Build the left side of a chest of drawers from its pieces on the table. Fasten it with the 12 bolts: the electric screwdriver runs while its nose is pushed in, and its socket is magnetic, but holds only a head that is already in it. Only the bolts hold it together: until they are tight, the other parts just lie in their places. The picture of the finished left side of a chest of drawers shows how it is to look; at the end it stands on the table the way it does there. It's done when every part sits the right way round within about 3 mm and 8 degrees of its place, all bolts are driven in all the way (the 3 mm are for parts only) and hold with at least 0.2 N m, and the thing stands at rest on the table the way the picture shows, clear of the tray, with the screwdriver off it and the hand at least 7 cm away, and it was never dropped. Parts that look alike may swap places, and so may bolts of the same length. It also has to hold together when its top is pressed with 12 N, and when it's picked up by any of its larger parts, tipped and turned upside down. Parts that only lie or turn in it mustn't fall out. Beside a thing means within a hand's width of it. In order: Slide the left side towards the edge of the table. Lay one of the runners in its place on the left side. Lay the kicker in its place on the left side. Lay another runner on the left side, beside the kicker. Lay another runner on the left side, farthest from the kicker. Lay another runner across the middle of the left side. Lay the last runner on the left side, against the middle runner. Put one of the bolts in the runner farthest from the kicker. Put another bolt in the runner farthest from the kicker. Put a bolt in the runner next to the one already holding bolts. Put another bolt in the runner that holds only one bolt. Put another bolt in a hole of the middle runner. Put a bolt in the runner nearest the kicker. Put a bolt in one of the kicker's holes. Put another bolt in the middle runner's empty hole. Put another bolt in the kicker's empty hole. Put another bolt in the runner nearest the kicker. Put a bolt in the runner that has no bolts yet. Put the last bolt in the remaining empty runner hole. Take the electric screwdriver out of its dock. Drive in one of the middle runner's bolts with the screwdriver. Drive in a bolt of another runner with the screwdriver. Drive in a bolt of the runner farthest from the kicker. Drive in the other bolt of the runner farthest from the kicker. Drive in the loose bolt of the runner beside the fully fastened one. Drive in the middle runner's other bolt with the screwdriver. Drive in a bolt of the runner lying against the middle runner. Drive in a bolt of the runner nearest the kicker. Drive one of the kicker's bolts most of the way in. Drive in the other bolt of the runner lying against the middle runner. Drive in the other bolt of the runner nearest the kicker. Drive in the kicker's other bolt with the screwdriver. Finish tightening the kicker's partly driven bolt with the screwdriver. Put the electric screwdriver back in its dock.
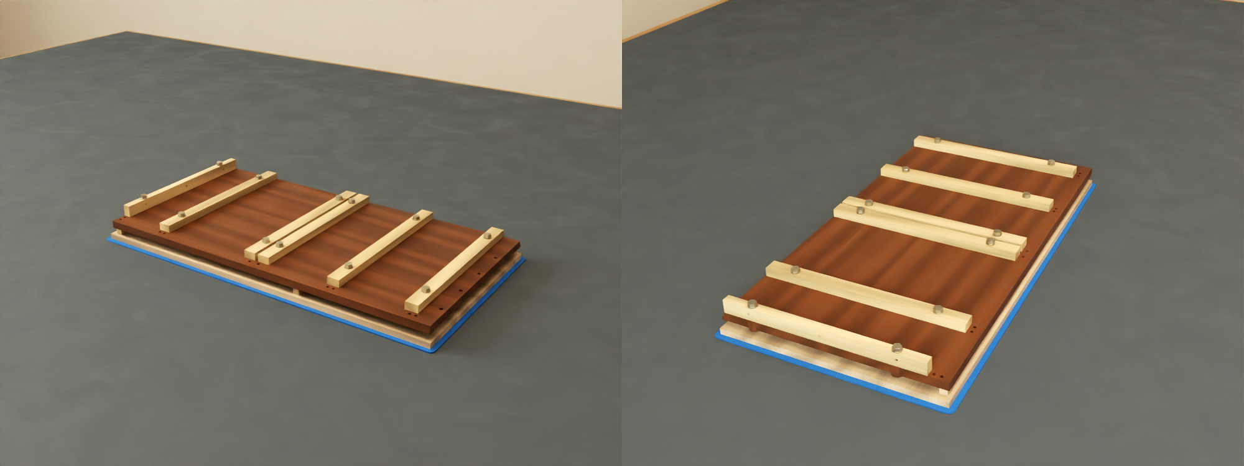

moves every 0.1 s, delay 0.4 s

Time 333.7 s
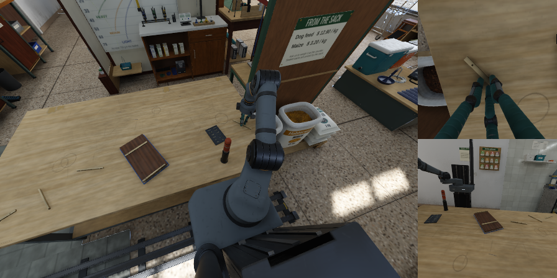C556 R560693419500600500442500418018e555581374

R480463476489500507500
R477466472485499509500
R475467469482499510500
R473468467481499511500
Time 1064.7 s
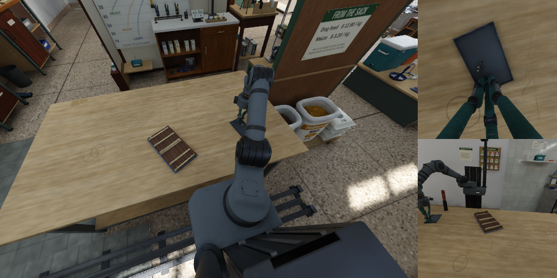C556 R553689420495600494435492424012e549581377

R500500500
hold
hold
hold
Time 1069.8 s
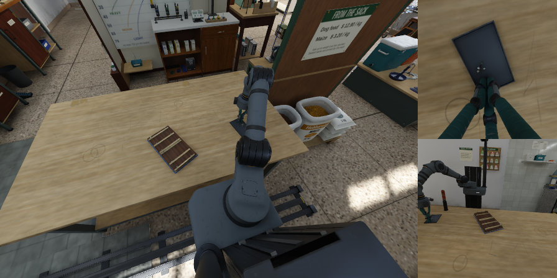C556 R553690420495600494435492424004e549582377

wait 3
R499499500
R498492499
R495484497
R486478491498500501500
R476477484496500503500
R466480478492500507500
R461484474489500510500
R459489473487501512500
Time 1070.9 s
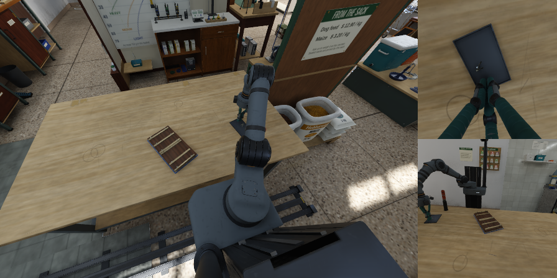C556 R551684419494600494435492425004e547577375

R458491472486501513500
R457493472485501513500
R457494473485501513500
R457495473486501514500
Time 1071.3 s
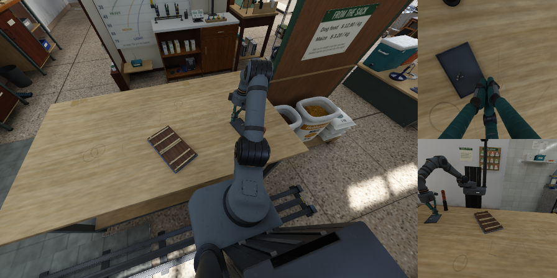C556 R533676407480596479437471428004e543573374

R457494473486501514500
R457495472485501514500
R456497473485501514500
R456498473485501513500
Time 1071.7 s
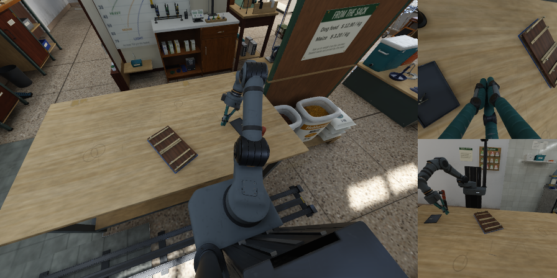C556 R515673395462584460444445437004e540577376

R456498473485501513500
R457499473486500513500
R459500473486500513500
R459502473486501513500
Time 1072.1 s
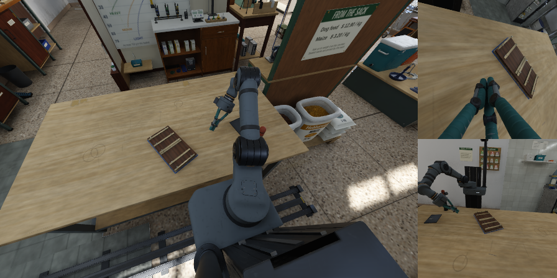C556 R496672383447564445457423453004e535584380

R460504475487501512500
R463507477490501509500
R468511480493501506500
R478516487
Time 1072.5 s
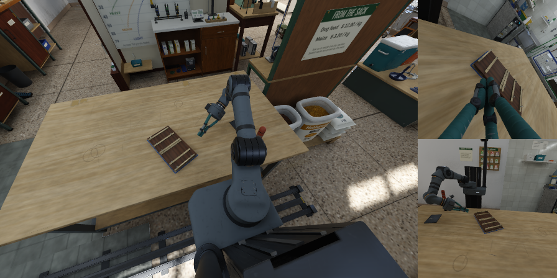C556 R480672373438543435471410468004e528595383

R489517494499500501500
R497511498
hold
hold
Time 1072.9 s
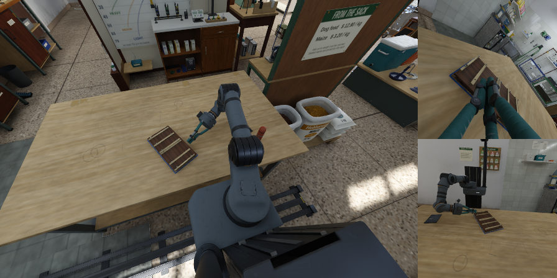C556 R466677365434529431480404479004e520606384

hold
hold
hold
hold
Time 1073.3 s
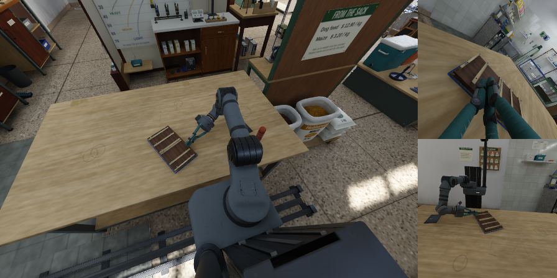C556 R465679364434529431480404479004e519608384

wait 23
R500500499
R500501496
R500502493
R500502490
R500502488
R500503488
R500504490
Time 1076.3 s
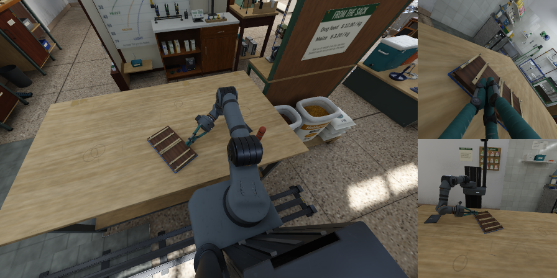C556 R465680363434529431480404479004e519608384

R500505493
R500505496
hold
hold
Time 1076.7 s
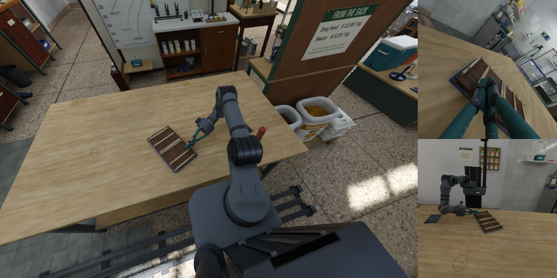C556 R465681358434529431480404479004e518606384

hold
hold
hold
hold
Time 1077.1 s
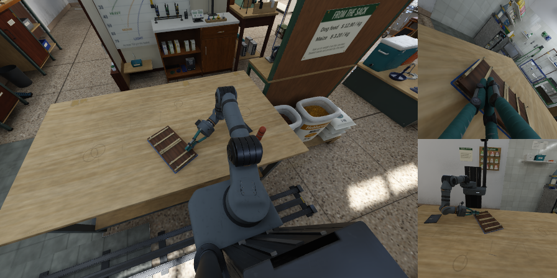C556 R465682357434529431480404479004e518607384

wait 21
R500501500
R500503500
R500504500
R500503500
hold
hold
hold
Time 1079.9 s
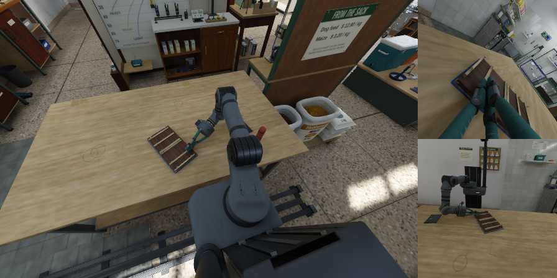C556 R465683357434529431480404479004e518608384

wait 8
R500499500500500500514
R500499500500500500503
R500499500500500500507
hold
R500499500500500500503
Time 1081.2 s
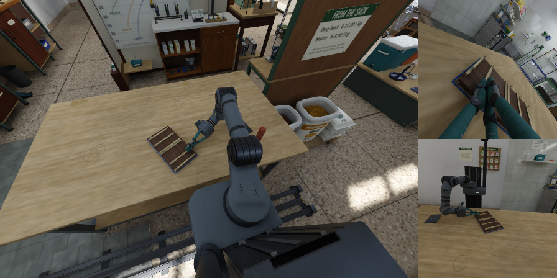C556 R465684357434529431480404479006e518608384

hold
R500499500
R500498500
R501498500
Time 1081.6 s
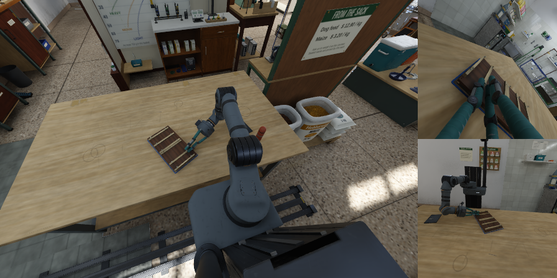C556 R465683357434529431480404479014e518608384

R503496503
R505494506
R505486505
R502478501
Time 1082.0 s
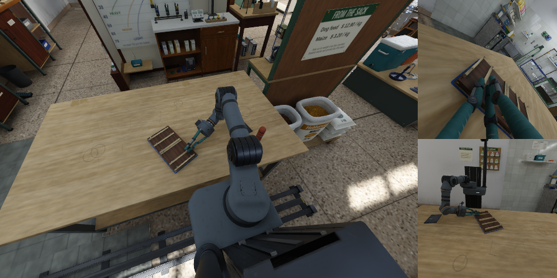C556 R466683357434529431480404479014e518607384

R500482499
hold
hold
R500500501
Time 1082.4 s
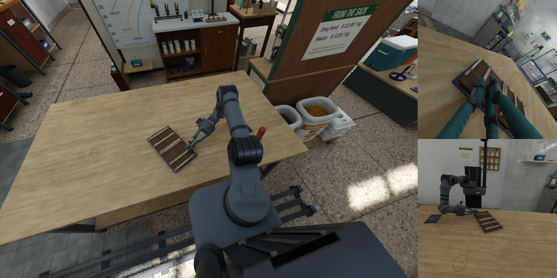C556 R467677359434530431480404479014e520602384

hold
hold
hold
hold
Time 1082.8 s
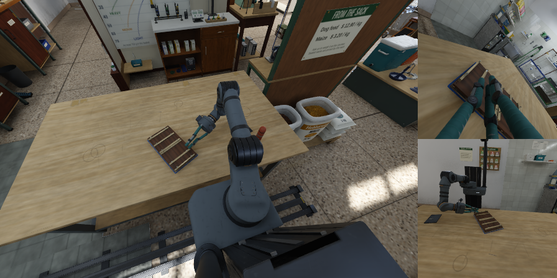C556 R467675359434529431480404479014e520601384

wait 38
R502498501500500500503
R506493503500500500503
R514490507500502495496
R525492512501504485500
R533495516501507475500
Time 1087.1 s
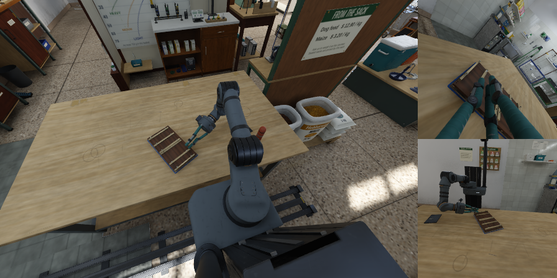C556 R467675359434529431480404479014e520600384

R536498518500511467500
R536500518500515464500
R535501518500518465500
R534502518500521466500
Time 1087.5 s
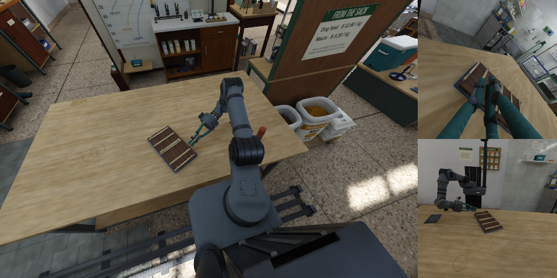C556 R475671363436540434465409479012e526589381

R533503517500524467500
R533503516500526469500
R532504516500528472500
R532504517500530474500
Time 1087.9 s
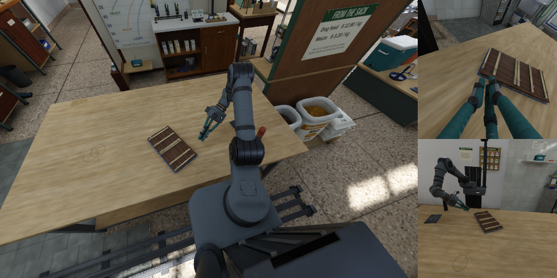C556 R490671370449569448422438494012e529571373

R531503517501532475500
R530502517501533477500
R529502517502535480500
R530504517503536482500
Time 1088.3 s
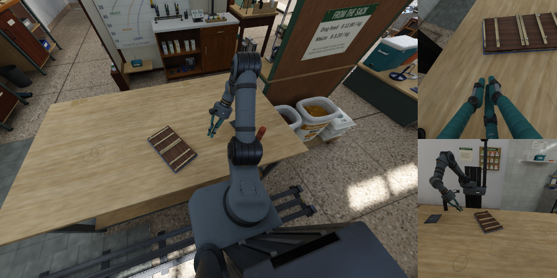C556 R505673378466587465408477530012e530561366

R530504516503536483500
R529503516503537485500
R528502514503538487500
R528502513504539489500
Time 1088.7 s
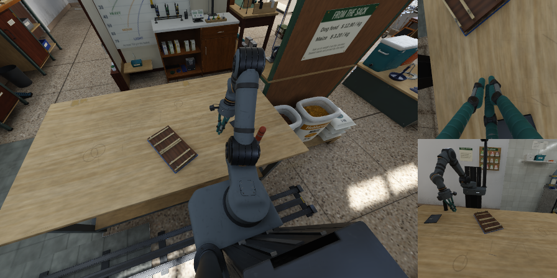C556 R518674385481596480431502573012e530557362

R527503514504538490500
R527503515504539492500
R528503515505539493500
R529503515505540494500
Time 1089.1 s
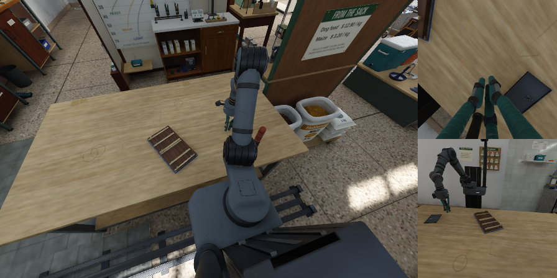C556 R530675391493599491482507598012e531556360

R528504514505540496500
R528504514505539497500
R529504514504536497500
R527505513503528498500
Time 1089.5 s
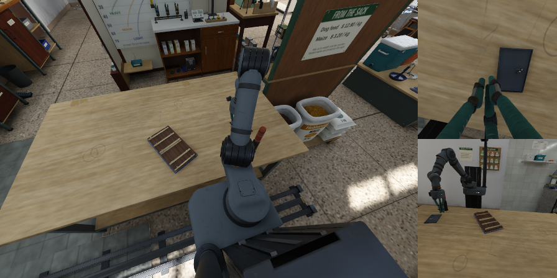C556 R543676398501600499539500592012e534558361

R521507510502516499500
R514508507501506499500
hold
R501501501501500500500
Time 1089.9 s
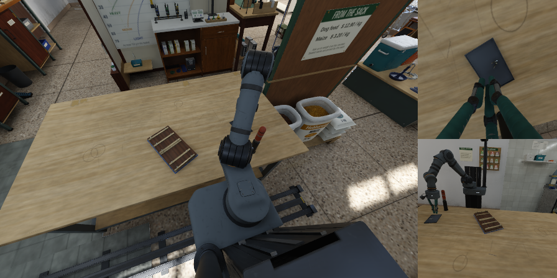C556 R555678404506600503581493558012e539562363

hold
hold
hold
hold
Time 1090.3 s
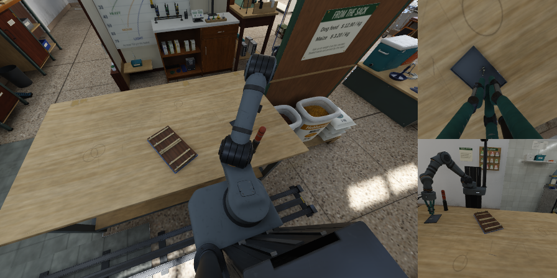C556 R560680406507600503587492550012e541564364

hold
hold
hold
hold
hold
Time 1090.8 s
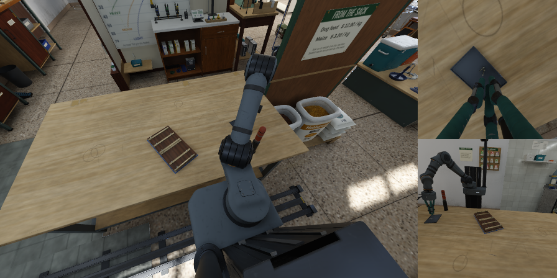C556 R560680406507600504587492549012e541564364

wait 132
R498501501
R495502503499500501500
R491506505498500503500
R489510506498500504500
R489513506498500504500
R489514506498500503500
R492513505
R496511503
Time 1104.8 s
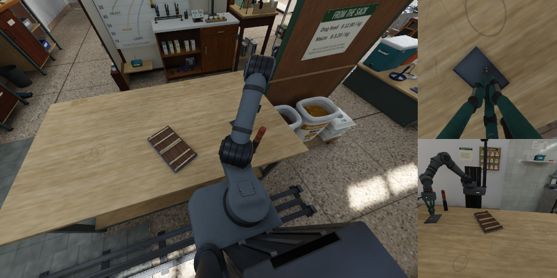C556 R556683408503600502587496550012e541567367

R499507501
hold
R500500500
hold
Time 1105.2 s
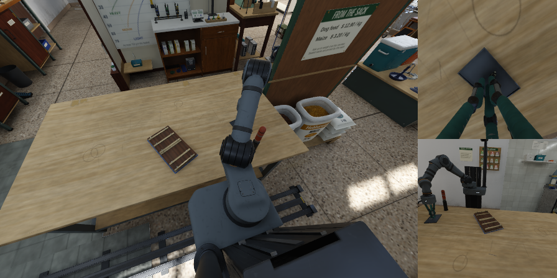C556 R553688410501600500587500550012e541572371

hold
hold
hold
hold
hold
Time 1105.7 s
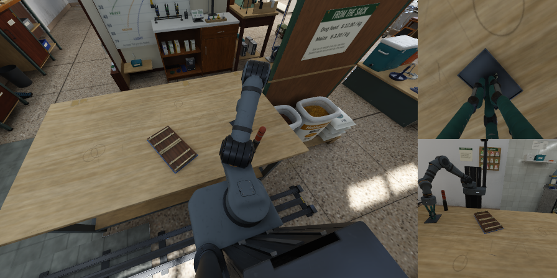C556 R553689410500600500587500550012e541572371

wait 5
R502500500
R503500500
R504500500
R504500499
R504500499
R503499499
R503499500
R504500499
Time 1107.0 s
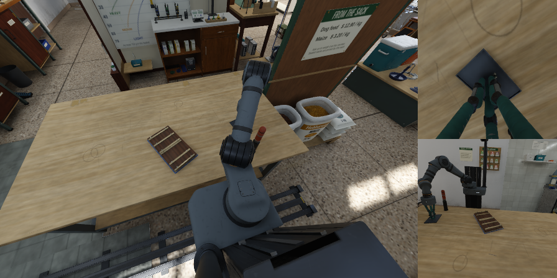C556 R555689410500600500587500550012e542572371

R504501499
R503501499
R503500498
R503500498
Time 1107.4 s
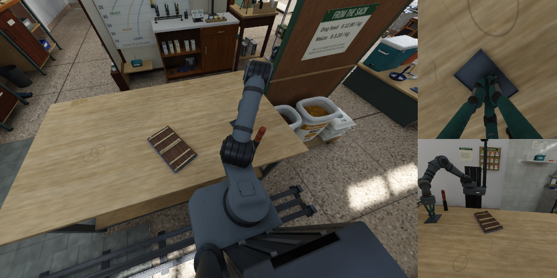C556 R556689409501600500587500550012e543572371

R503500498
R502500498
R500497499
R499494501
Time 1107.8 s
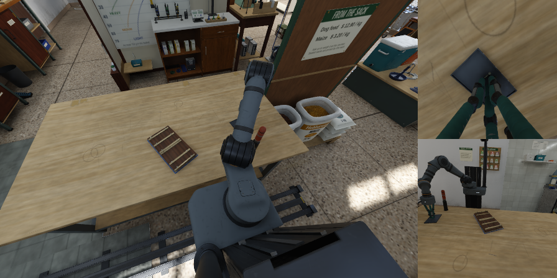C556 R557689409500600500587500550012e544572370

R499490501500501500500
R501485499501502499500
R505479495502506497500
R506478493502509495500
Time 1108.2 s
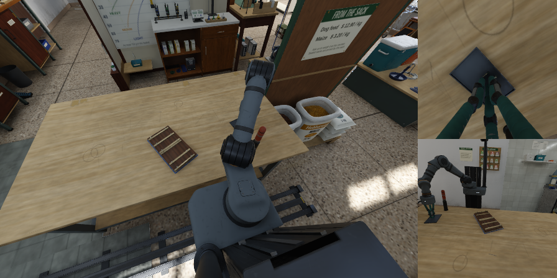C556 R558688408500600500587500550012e544571370

R505489494502508496500
R503501496501505497500
R502504498
hold
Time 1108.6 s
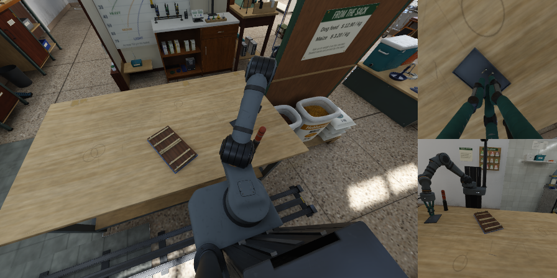C556 R559679407505600503591494541012e541565365

hold
hold
hold
hold
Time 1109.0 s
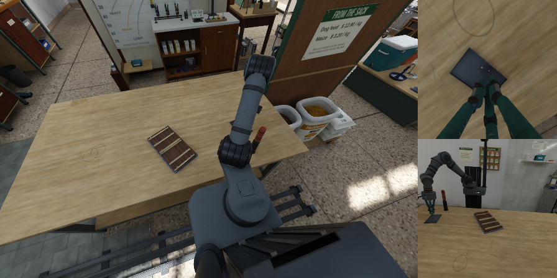C556 R560680405507600503592492538012e540564364

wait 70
R497500504500497500500
R494499510500494500500
R493499513500492500500
R494500512500492500500
R496500507500495500500
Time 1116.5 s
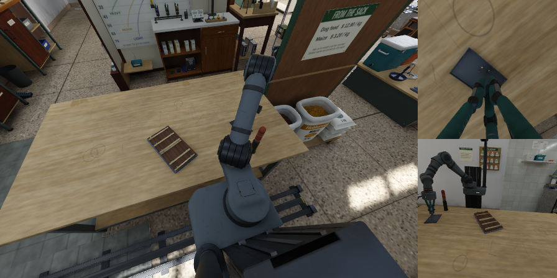C556 R560680406507600503591492540012e540564365

R498500503500498500500
hold
R500500500
hold
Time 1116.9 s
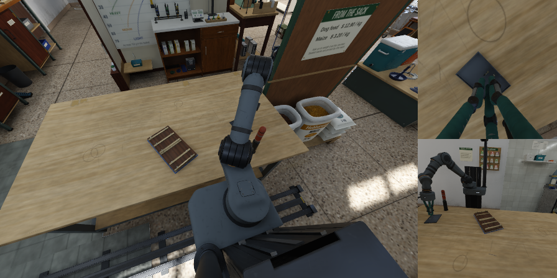C556 R557680411507600504587492549012e539566366

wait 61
R501503501500499500500
R502506503500498500500
R502511504500498500500
R502516505500498500500
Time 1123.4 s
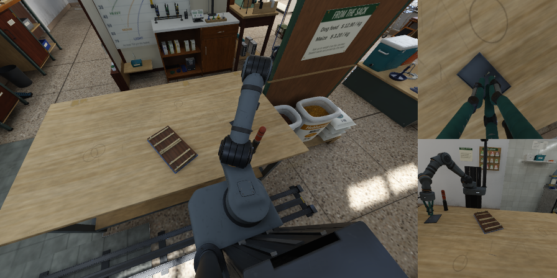C556 R557680411507600504587492549012e539566367

R502517504
R502513502501499500500
R502507501
hold
